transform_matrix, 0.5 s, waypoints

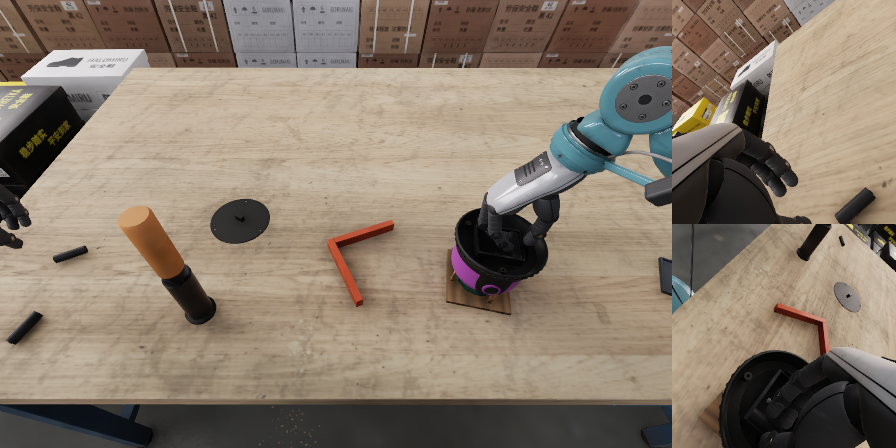R 477 -259 120, -7 -34 -94, 21 91 -34, 13, tips 15 32 124, 24 60 125, 6 61 125. L 517 510 87, 0 0 -100, -89 -45 0, 30, tips 15 -24 124, 24 -69 126, 7 -70 125. Base. Head 0 50. Camera 189 0 494, 64 0 -77, 0 -100 0
right matrix: -0.974 0.213 -0.073 0.477 0.225 0.914 -0.337 -0.259 -0.005 -0.345 -0.939 0.120; gripper: 0.013; thumb: 0.015 0.032 0.124; index: 0.024 0.060 0.125; middle: 0.006 0.061 0.125
left matrix: 0.454 -0.891 0.000 0.517 -0.891 -0.454 0.000 0.510 0.000 0.000 -1.000 0.087; gripper: 0.030; thumb: 0.015 -0.024 0.124; index: 0.024 -0.069 0.126; middle: 0.007 -0.070 0.125
base: 0.000 0.000 0.000
head: 0.001 0.871

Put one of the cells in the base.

right matrix: -0.976 0.202 -0.078 0.477 0.216 0.919 -0.329 -0.260 0.005 -0.338 -0.941 0.125; gripper: 0.000; thumb: 0.016 0.045 0.120; index: 0.023 0.053 0.123; middle: 0.006 0.056 0.123
left middle: 0.006 -0.069 0.125
